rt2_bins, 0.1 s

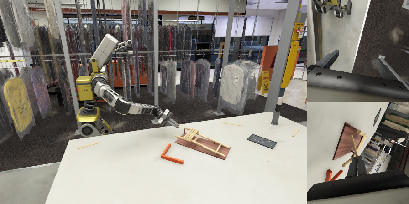R 533 -478 92, 60 -72 -34, 65 20 73, 4. L 361 439 416, 0 0 -100, -1 100 0, 110. Base. Camera 130 -1431 630, 23 91 -34, 97 -25 -2

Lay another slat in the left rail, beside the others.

0 128 128 129 107 154 139 255 128 128 128 128 128 128 0 128 128 128
